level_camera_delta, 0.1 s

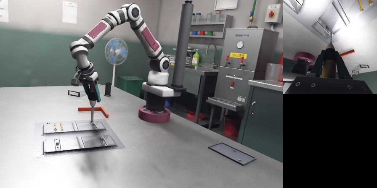R -185 253 939, 19 87 46, -93 0 38, 33. Camera 376, 2 22 98, 100 -10 0

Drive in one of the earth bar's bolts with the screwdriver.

R500490500500500500467
